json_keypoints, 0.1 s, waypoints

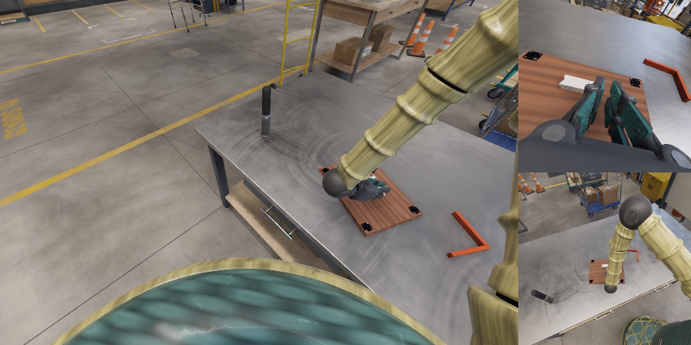R 620 -317 62, 40 -77 -50, -89 -46 0, 12. Camera 126 14 663, 63 12 -77, 19 -98 0
{"arm": {"points": [572.9, -225.0, 121.7, 634.9, -310.0, 61.7, 606.1, -324.8, 61.8]}}

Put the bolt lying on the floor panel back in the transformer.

{"arm": {"points": [571.4, -225.2, 118.7, 634.3, -309.5, 58.8, 605.7, -324.7, 58.7]}}
